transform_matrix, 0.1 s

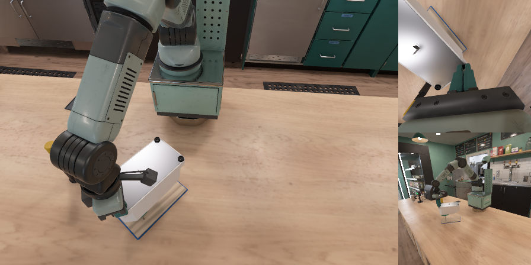R 537 -98 216, 1 0 -100, 92 39 1, 6. Camera 726 97 756, -62 -5 -78, -8 100 1
matrix: -0.393 0.919 0.007 0.537 0.919 0.393 -0.002 -0.098 -0.005 0.006 -1.000 0.216; gripper: 0.006

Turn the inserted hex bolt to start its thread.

matrix: 0.015 1.000 0.002 0.537 1.000 -0.015 0.003 -0.098 0.003 0.002 -1.000 0.215
